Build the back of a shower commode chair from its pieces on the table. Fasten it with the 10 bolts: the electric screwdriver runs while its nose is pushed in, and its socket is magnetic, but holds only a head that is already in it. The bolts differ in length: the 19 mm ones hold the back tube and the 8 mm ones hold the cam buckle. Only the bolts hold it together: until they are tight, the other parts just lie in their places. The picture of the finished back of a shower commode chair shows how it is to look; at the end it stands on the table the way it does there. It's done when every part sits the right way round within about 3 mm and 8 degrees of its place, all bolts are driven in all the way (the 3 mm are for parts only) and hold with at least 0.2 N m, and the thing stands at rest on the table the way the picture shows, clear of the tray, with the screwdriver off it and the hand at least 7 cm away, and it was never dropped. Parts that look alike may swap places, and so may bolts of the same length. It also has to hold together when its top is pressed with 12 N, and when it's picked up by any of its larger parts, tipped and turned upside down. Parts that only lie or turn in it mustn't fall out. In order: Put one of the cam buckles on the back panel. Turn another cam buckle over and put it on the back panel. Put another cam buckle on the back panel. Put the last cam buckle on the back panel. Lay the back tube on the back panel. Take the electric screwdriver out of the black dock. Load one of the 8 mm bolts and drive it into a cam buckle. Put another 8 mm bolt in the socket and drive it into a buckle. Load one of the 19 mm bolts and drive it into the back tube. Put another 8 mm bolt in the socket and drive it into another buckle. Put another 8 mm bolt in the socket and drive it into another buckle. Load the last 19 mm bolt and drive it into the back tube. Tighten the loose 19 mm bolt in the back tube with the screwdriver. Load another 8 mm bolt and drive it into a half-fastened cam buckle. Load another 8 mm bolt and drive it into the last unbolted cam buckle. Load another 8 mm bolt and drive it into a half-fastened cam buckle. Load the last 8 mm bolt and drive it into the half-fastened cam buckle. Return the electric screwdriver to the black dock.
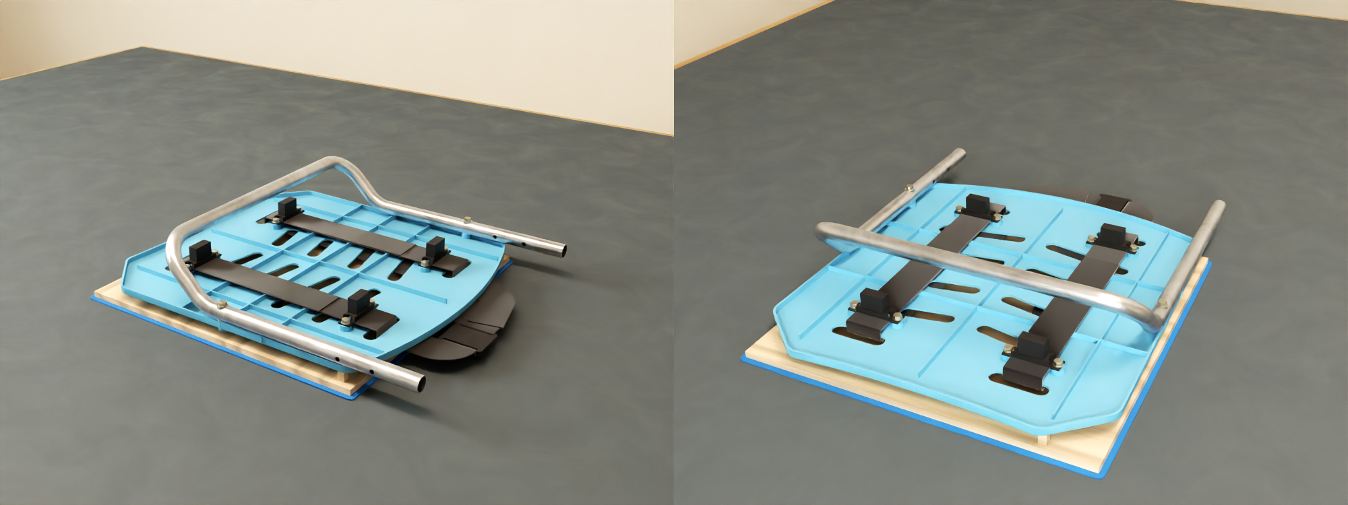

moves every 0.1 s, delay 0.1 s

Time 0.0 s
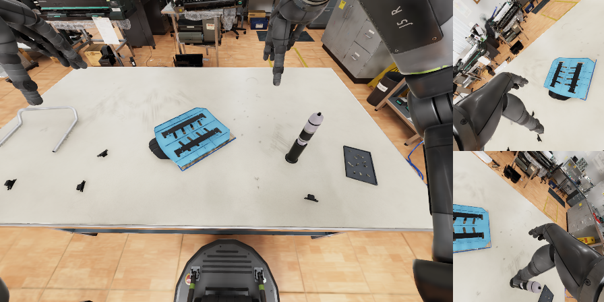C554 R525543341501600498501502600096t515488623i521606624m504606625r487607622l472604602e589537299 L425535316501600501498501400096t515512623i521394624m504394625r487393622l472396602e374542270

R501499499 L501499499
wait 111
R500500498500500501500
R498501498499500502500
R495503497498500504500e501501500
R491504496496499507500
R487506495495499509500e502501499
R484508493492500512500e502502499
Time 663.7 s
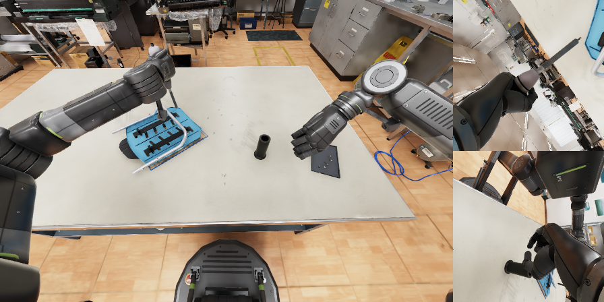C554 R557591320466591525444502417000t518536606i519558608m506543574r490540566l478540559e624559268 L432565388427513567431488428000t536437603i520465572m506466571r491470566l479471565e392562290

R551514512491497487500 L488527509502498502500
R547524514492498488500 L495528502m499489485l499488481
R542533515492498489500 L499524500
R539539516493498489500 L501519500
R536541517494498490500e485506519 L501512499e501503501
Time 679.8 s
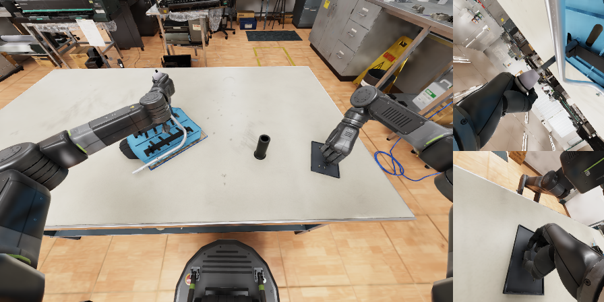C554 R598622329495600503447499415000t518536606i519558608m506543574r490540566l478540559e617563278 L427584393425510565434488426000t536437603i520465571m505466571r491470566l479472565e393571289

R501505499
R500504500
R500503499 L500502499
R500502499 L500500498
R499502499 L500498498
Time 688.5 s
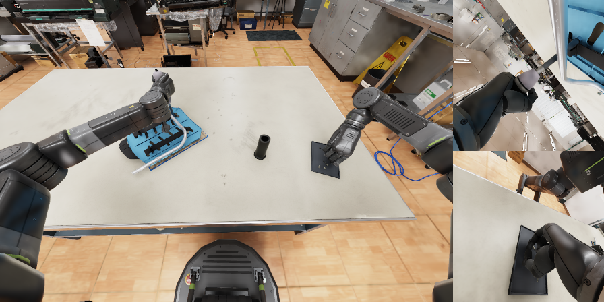C554 R599622329495600503446499416000t518540606i519553608m507545564r490542557l478541552e618563277 L427583392425510565434487426000t536437603i520465572m505466571r491470566l479472565e393570289

R496486497503500504500e506493494 L500486499m501489485
R489477494504501505500 L499478499
R480468490504501505500 L499474498
R474464487504501505500 L499474498m500489485
R469461486504501506500 L500473499e499486504
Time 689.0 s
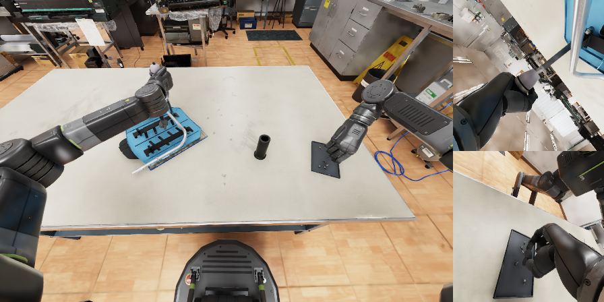C554 R592612326488599509445501416000t518540606i519553608m507545564r490542557l478541552e622559271 L427575392425509566434487426000t536437603i520465572m506466571r491470566l479472565e393567289

R467460486504501506500e509489489 L501474499
R465461486504501507500 L506474495499502498500
R463464486505501507500 L513474488498505496500
R459471486506501508500 L522475480498509494500
R455479487507501509500 L531478475497513492500
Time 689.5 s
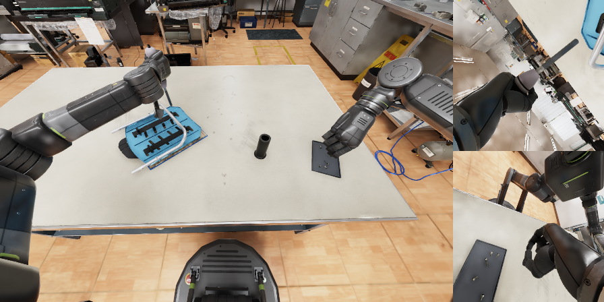C554 R577596320479596516444501417000t518540606i519553608m507545564r490542557l478541552e626555266 L431564389428512568431488429000t536437603i520465572m506466571r491470566l479472565e392562289

R452487489507501511500 L538483474497516490500
R450493492508502512500e500502498 L542488475496518489500
R449497495509502512500t501503499 L545493477495520488500
R448500498509502513500 L547497479495521487500
R448502501509502513500 L546503479495521486500m499489485r498486488
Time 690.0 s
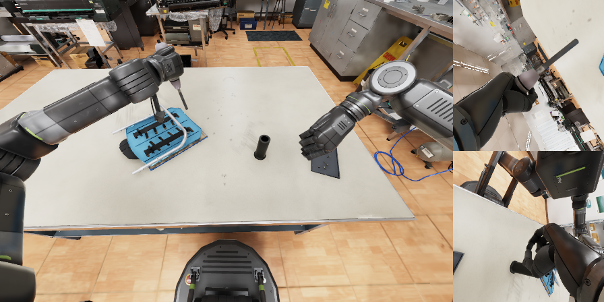C554 R554592318464589529441503419000t518540606i519553608m507545564r490542557l478541552e626556265 L450560379452526584413498451000t536437603i520465571m506466571r491470566l479472565e389560288

R447503505509502513500e492511513 L546507478495521487500
R448506507509502512500 L543510474496519488500e498506498
R449511506509501512500 L539511470496516490500
R451516503509501511500 L536512465497514492500m500489485
R452522500509502511500 L534514460497512493500
